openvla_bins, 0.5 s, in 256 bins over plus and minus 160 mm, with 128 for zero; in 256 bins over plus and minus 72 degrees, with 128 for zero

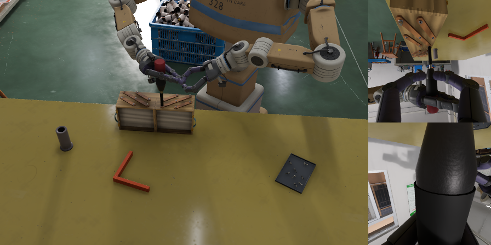R -45 -128 1175, 56 60 -57, 83 -41 38, 0, tips 0 24 143, 0 31 158. L -8 -132 1278, -87 41 28, 10 70 -71, 12, tips 0 14 130, 0 -14 131. Base. Camera 1781, 1 -71 -70

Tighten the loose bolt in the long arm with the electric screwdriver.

128 126 127 126 128 128 0 128 128 128 128 128 128 128 128 128 128 128 128 24 128 128 128 128 128 128 128 128 128
